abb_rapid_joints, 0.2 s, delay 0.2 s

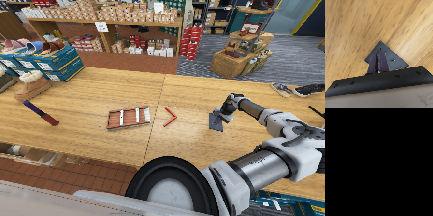R joints 69 99 -120 81 -68 66 48, 707 -296 58, -7 11 -99, 71 71 2, 6. Torso joints 678. Base. Head 9 50. Camera 246 12 705, 64 10 -77, 16 -99 0
MoveAbsJ [68.7,99.2,-120.0,81.3,-67.5,66.0,48.2], vmax, fine, tool0;
g_MoveTo 6.1;
Set_torso [678.1];
Set_base [0.0,0.0,0.0];
Set_head [9.0,49.9];

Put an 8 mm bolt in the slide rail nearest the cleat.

MoveAbsJ [66.5,98.0,-114.5,86.7,-63.7,71.0,33.7], vmax, fine, tool0;
g_MoveTo 0.0;
Set_base [0.0,0.2,0.0];
